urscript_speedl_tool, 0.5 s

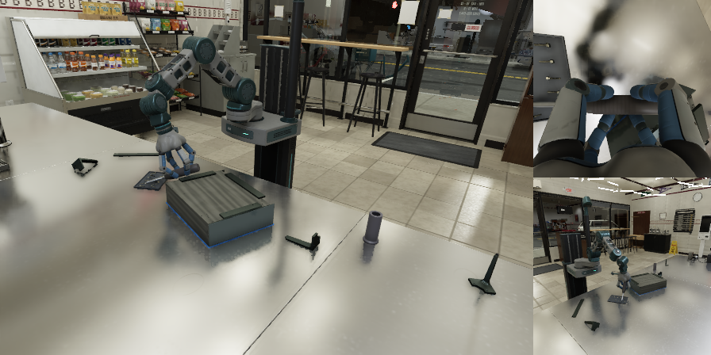R -289 533 1200, 34 94 -1, 65 -24 -73, 43, tips 0 -31 155, 31 0 155, 0 31 155, -31 0 155. Base. Camera 1358, 2 41 91, 100 -5 0

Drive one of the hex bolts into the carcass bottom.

speedl(in_tool([-0.004, -0.002, 0.012, 0.00, 0.00, 0.00]), a=5)
rq_move(211)
set_thumb([0.000, 0.000, 0.000])
set_index([0.000, 0.000, 0.000])
set_middle([0.000, 0.000, 0.000])
set_ring([0.000, 0.000, 0.000])
set_base([0.000, 0.000, 0.000])
